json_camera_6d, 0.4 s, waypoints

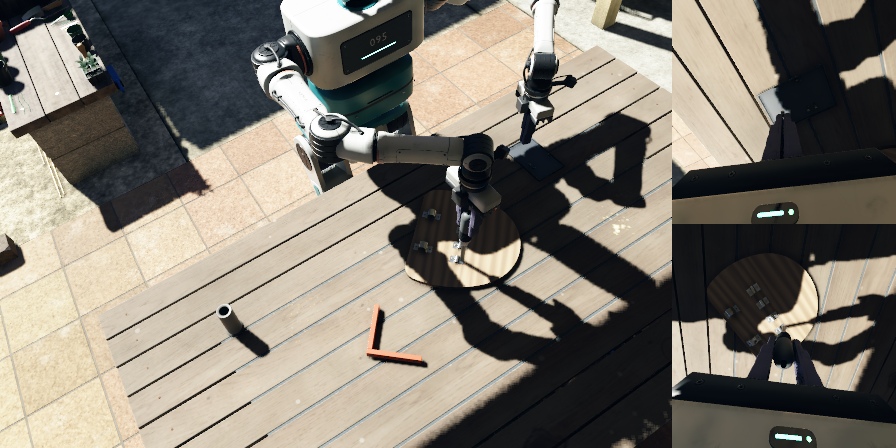R 314 3 1317, 12 56 82, 51 67 -54, 31. L 548 -247 1601, 11 58 81, 23 78 -59, 2. Base. Camera 1287, -12 -57 -81
{"right": {"position": [0.314, 0.003, 1.317], "rotation": [0.852, -0.480, 0.207, 0.509, 0.672, -0.537], "gripper": 0.031}, "left": {"position": [0.548, -0.247, 1.601], "rotation": [0.968, -0.245, 0.050, 0.227, 0.776, -0.588], "gripper": 0.002}, "base": [0.000, 0.000, 0.000]}

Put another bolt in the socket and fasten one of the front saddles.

{"right": {"position": [0.314, 0.006, 1.322], "rotation": [0.858, -0.472, 0.204, 0.500, 0.675, -0.542], "gripper": 0.022}, "left": {"position": [0.517, -0.218, 1.573], "rotation": [0.821, 0.382, -0.424, -0.553, 0.717, -0.424], "gripper": 0.000}, "base": [0.000, 0.000, 0.001]}
